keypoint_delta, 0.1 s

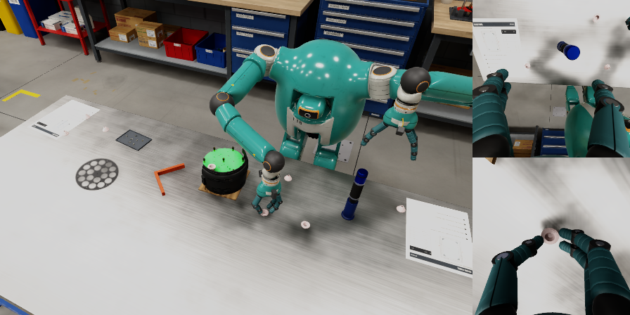R 102 971 786, -6 100 -3, 93 7 36, 24, tips 0 -21 146, 12 20 147, -12 20 147. L 477 680 795, 0 100 -1, -91 0 41, 126, tips 0 75 145, 12 -74 147, -12 -74 147. Base. Camera 1007, 0 67 74, 100 1 0

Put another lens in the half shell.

R500503501496500498504500502t500501500i500500500m500500500 B500500500
